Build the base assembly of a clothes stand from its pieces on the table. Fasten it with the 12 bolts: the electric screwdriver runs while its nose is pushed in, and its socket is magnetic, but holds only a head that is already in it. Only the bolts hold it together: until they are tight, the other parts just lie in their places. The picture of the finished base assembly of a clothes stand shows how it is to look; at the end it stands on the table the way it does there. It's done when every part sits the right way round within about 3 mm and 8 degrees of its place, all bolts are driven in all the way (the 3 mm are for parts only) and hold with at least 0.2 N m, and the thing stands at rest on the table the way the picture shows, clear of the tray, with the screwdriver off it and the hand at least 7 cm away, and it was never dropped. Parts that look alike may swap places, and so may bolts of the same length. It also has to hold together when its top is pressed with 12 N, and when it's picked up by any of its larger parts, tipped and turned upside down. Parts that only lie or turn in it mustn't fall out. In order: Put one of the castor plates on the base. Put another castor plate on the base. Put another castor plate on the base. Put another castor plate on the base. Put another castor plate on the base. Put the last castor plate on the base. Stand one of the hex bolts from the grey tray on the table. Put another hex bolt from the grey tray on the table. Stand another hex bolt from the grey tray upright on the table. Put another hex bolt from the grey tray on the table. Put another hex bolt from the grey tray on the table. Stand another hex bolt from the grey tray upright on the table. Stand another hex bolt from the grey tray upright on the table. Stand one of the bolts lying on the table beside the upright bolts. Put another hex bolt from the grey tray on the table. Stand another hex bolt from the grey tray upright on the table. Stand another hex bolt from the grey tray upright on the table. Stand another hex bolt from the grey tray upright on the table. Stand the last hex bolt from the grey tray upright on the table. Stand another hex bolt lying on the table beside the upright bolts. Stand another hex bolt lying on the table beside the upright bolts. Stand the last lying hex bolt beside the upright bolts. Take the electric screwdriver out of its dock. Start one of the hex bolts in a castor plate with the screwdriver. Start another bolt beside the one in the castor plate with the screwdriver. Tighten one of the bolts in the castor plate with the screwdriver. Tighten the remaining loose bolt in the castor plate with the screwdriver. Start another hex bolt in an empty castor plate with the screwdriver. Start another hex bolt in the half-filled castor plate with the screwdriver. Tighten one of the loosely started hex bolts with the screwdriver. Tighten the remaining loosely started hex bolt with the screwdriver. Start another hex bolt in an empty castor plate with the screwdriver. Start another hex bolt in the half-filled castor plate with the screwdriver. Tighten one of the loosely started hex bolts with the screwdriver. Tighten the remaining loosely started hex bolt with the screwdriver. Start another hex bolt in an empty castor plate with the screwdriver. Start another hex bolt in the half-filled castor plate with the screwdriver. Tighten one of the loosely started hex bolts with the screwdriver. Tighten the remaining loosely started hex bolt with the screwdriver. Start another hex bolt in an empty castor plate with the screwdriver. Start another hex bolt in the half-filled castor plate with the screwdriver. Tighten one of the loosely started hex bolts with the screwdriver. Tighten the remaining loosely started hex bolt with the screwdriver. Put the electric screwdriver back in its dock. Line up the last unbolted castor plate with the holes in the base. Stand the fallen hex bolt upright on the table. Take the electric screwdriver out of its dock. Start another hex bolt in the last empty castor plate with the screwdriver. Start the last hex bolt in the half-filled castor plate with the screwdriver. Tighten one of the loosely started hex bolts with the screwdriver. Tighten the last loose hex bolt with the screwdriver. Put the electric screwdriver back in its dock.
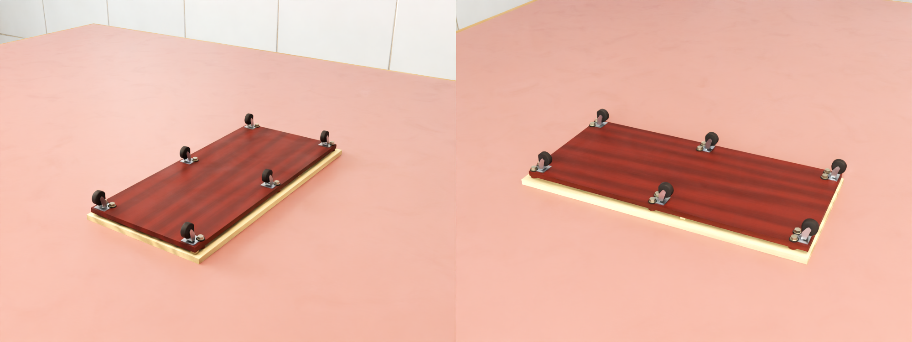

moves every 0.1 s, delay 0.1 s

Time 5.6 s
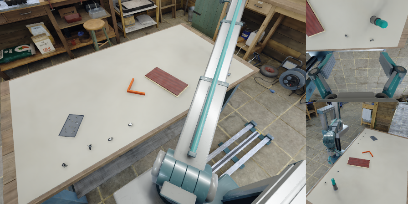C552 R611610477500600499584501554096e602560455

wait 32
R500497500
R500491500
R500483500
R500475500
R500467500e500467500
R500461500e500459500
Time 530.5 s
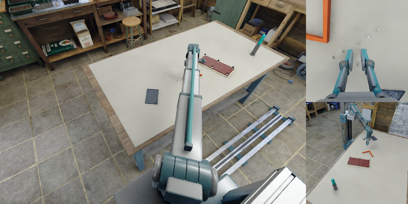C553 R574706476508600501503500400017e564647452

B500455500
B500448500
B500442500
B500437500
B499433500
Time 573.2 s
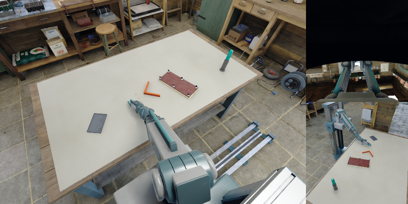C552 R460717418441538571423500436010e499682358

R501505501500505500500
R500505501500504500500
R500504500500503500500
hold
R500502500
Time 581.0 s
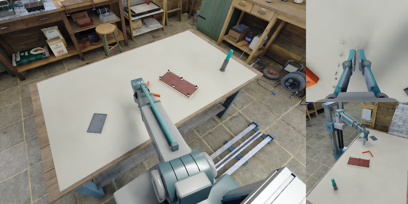C552 R482715401507599492438498422006e487652382

hold
hold
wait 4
R500501500
R500502500
hold
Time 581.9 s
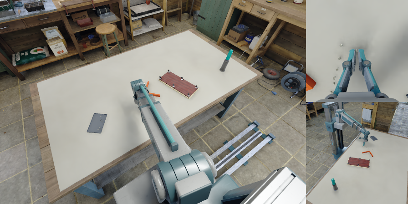C552 R482718401508599491439498421006e486655383

R500502500500500499500
R500502500
R500502500
R500502500
hold
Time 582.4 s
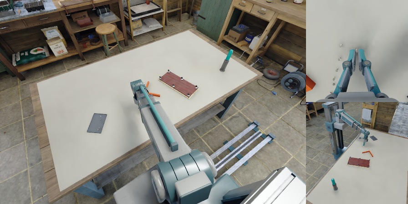C552 R482719401509599491439498421006e485655383

R500502500
hold
R500502500
hold
R500502500
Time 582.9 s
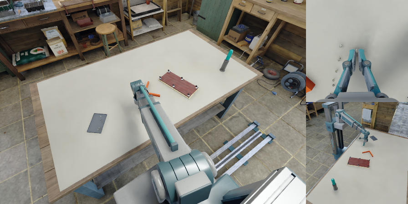C552 R482719401509599491439499421006e485656383

R500500500
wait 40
R500499500
hold
hold
R500500499500500500515
R500500499500500500509
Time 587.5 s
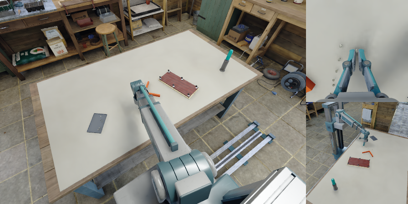C552 R482719401509599491439499421006e485656383

hold
R500500500
hold
hold
hold
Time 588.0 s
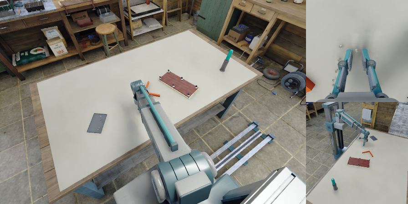C552 R482719401509599491439499421020e485656383

hold
R500499500
R500498500
R500495500
R500492500
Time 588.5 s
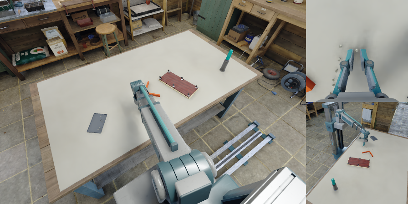C552 R482719401509599491439499421015e485656383

R497489499500500501500
R491486498500498502500
R479486495501495504500
R464488492502491507500
R450491489503487511500
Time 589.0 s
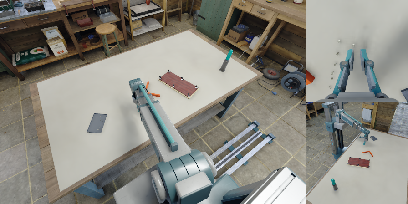C552 R479714400507599492441497419015e484652382

R439494486504484514500
R433495484505481516505
R431496482505478518500
R432496481505477520500
R433496481506476521496
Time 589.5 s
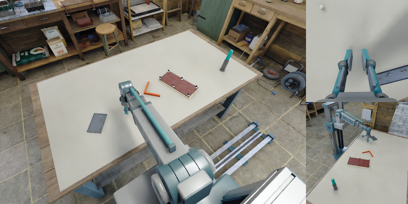C552 R455712394489599497463493408020e473650375

R433497482506476521500
R431497482506476520500
R432499483505477519500
R435500483505480518500
R441501483504483516500
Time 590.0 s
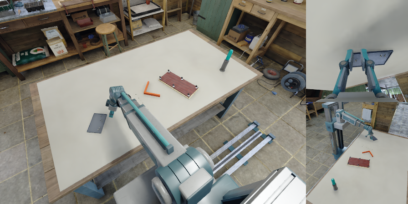C552 R428711387465594496496494400017e463651369

R448502485503486513500
R458505489503489510500
R470510493502492506500
R483512496501496504500
R492509498
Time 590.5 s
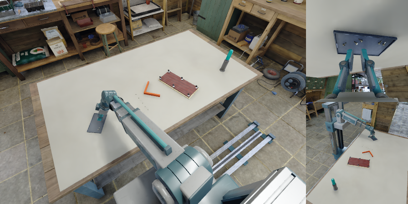C552 R411713382452588493513499401017e453656367

hold
hold
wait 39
R500501500500499500493
R500503500
R501505500
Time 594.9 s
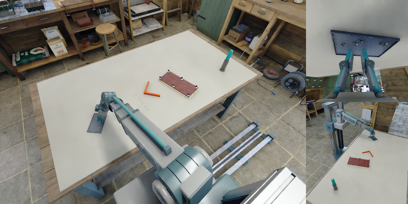C552 R409715382451587492514499401017e452658367

R501506501
R501507501
R501507501
R501507500
hold
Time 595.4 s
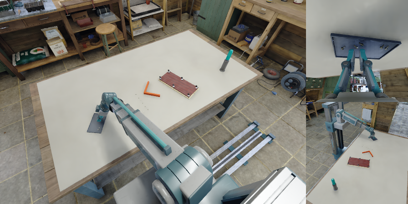C552 R410717382451587492515499401010e452660368

R500503500
hold
R500501500
R500502500
hold
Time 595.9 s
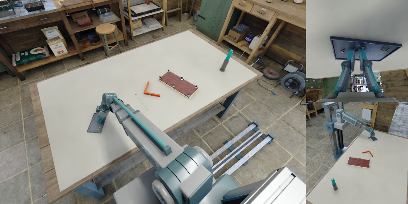C552 R410718382451587492515499401010e452661368

R500502500
hold
R499502500
R500500500
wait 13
R500500500500500500490
hold
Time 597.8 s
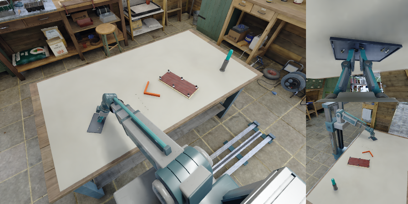C552 R410719382451587492515499401010e452661368

hold
hold
hold
hold
R500499500
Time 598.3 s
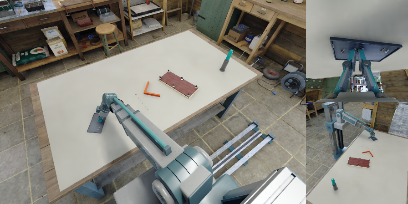C552 R410719382451587492515499401006e452661368

R500496500
R499494500
R497493501
R495494501
R494496502
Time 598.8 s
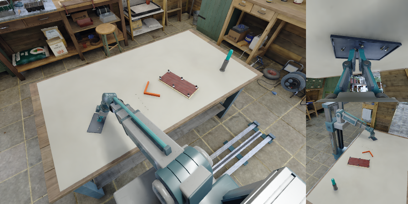C552 R410717382451587492515499401006e452660368

R493498502
R494499503
R495501503
R497504502
R498507501
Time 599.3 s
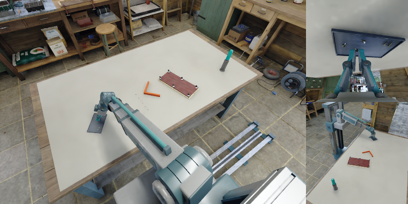C552 R407716383451587492515499401006e450659369

R499507500
R500505500
hold
hold
hold
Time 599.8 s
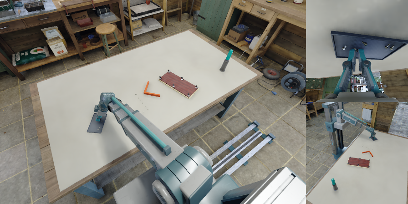C552 R407718383451587492515499401006e450661369

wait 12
R500500500500500500514
R500500500500500500507
hold
hold
R500498500500498500500
R500494500500495500500
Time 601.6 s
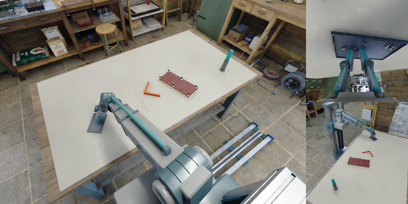C552 R407718383451587492515499401012e450661369

R500493500500489499500
R500494499500482499500
R500496498501474498500
R500497498501466498500
R500497498501460497504
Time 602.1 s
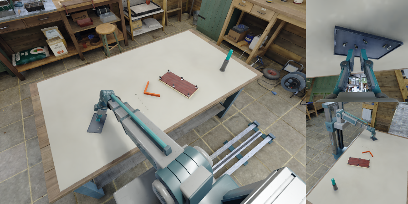C552 R407716383454587484531499405013e448659373

R500498498502456497500
R500498498502454497500
R500498497503453497500
R500498498503453497500
R501498498503453498500
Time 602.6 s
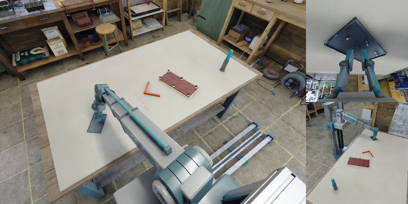C552 R407715382472590465578500437017e438658383

R500498498503453498500
R500498498503453499500
R500498499502453499500
R500498499501453500500
R500498499500453500500
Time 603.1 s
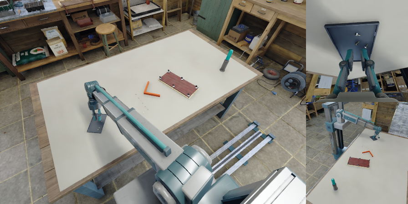C552 R407714381499591460600499496017e424657386

R500499499499453499500
R500499499497453498500
R500499499496453497500
R500499499495453496500
R500499499495453495500
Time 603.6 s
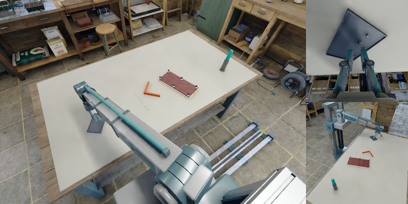C552 R407714381525590465582499557017e411657384

R500499499495454493500
R501499500495454490500
R500499500495455488500
R500498500496455486500
R499498500497456484500
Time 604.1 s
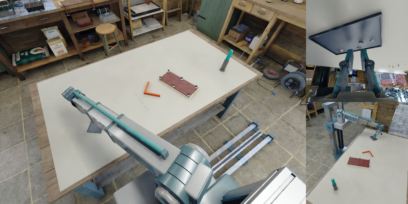C552 R408713381551585483533499594017e398660375

R499499500499456482500
R499500501502457481500
R499500501504457480500
R499500501507458480500
R498500501509460480500
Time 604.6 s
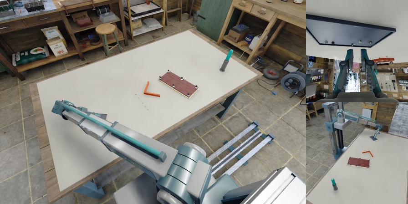C552 R407713381569570518475500597017e389667358

R498500501511464482500
R497500502511467484500
R498500502511472487500
R498500501510476490500
R499503501508482493500
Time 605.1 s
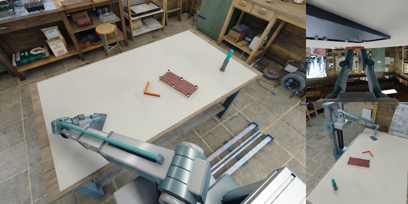C552 R407713382564548560432500573017e391677338

R499508500505488495500
R500510501503493497500
hold
R500504500
hold
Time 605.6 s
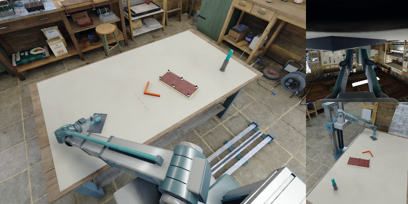C552 R406715382556539573420501561017e395684331

hold
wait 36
R500500500500500500493
R500501500
R500503499500501500500
R500504498
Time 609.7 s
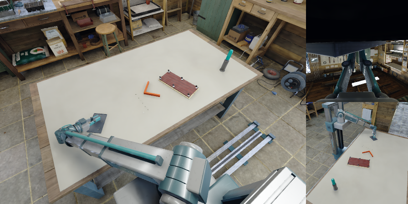C552 R406716382556539573420501560010e396684331

R499504498500502500500
R499504498500502500500
R499504498500502500500
R499504498
hold
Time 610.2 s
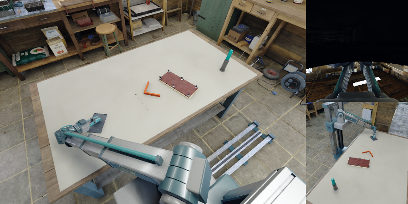C552 R406717382558538572422501562010e394685331

R500502499
R500502500
R500502500
R500502500
R500502500
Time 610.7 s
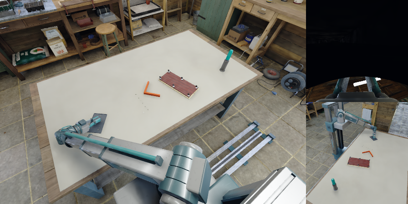C552 R406718381558538572422501562010e394686331

hold
hold
R500501500
R500502500
hold
hold
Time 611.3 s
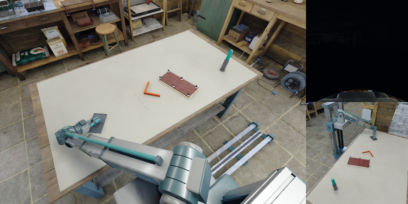C552 R406719381558538572422501562010e394687331

hold
hold
R500500500
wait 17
R500500501
R501500502
R502500503
hold
hold
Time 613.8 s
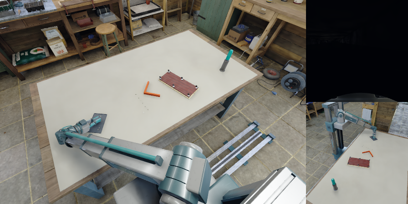C552 R406719382558538572422501562010e394687331

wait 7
R500500500500500500490
hold
hold
hold
hold
hold
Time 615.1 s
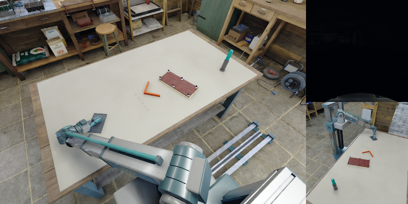C552 R406719382558538572422501562006e394687332

hold
hold
hold
R500498500
R500496500
R500493500
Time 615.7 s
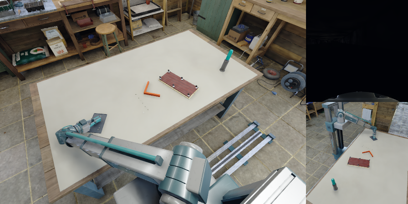C552 R406719382558538572422501562006e394687332

R501491500
R500488500
R500488500
R500491500
hold
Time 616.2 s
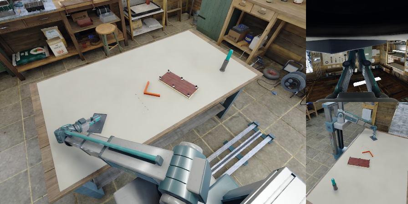C552 R406715382558539572422501562006e395684332

hold
hold
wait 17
R502496502499500501500
R507489507496500502500
R514481516492499505500
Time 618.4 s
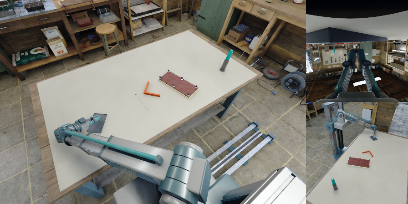C552 R407714382558539572422501562006e395682332

R523476526488498508500
R532477535484497511500
R540481542480497514500
R545487546477496516500
R547492548474496518500
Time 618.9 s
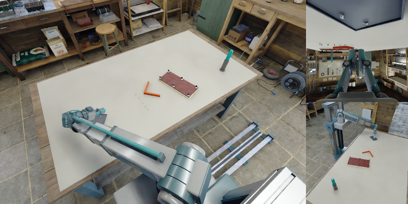C552 R418706394550559563420503560006e407667343

R547496548473495519500
R547499548472495519500
R548500549472495520500
R550501550472496520500
R551502550473496519500
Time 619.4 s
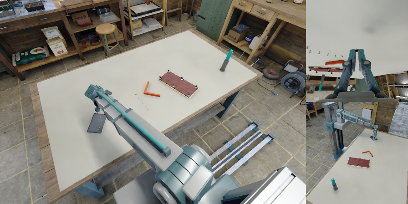C552 R436705413528589536416504554006e434651370

R550504550473496519500
R548506548475496517500
R544509546477496516500
R539514541480497514500
R531521535484498511500
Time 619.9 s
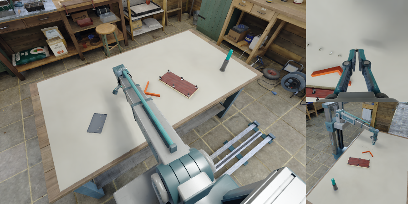C552 R455708432503600503413502549006e461646404

R523526526488498508500
R513527515492499505500
R507523507495499503500
R502515502
hold
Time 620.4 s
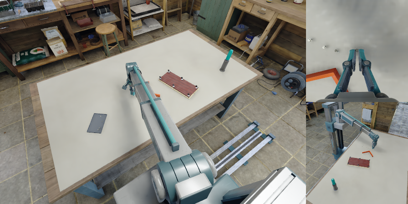C552 R462717440494599488412500547006e474655423

hold
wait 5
R500501500
R500502500
R500503500
hold
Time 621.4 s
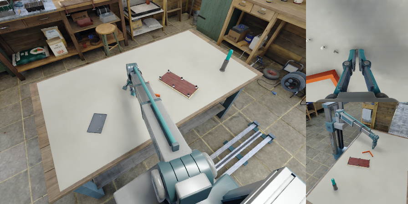C552 R462718440494599488412500547006e474657423

R500502500
R500502500
R500502500
R500502500
R500502500
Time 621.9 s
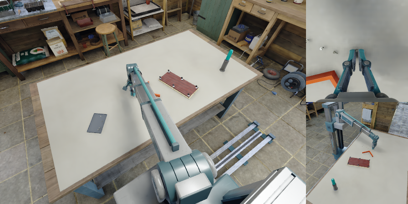C552 R462719440494599488412500547006e474657423

hold
R500500500
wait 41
R499499500
hold
R499499500500500500514
R500500500500500500509
hold
hold
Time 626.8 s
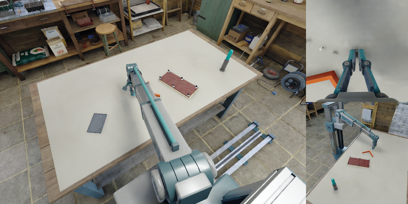C552 R462719440494599488412500547006e474657423

hold
hold
hold
R500498500
R500496500
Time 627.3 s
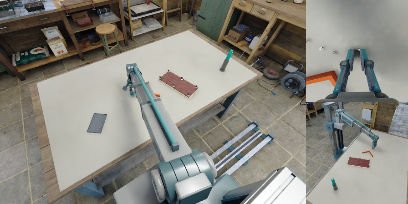C552 R462719440494599488412500547015e474657423

R500493500
R500490499500501500500
R498488496500503500500
R495486492501508499500
R490489486502514499500
